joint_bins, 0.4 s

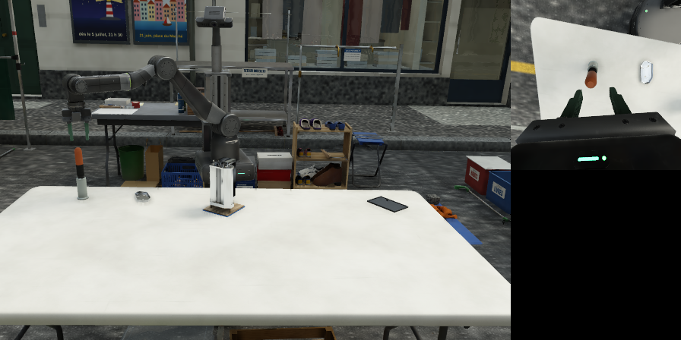R joints 68 55 35 0 89 111, 261 -661 1033, 1 1 -100, -2 100 1, 50. Torso joints 445. Base. Camera 2268 -432 1518, -92 25 -31, 25 97 2

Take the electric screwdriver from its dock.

130 135 127 128 123 127 117 128 128 128 128
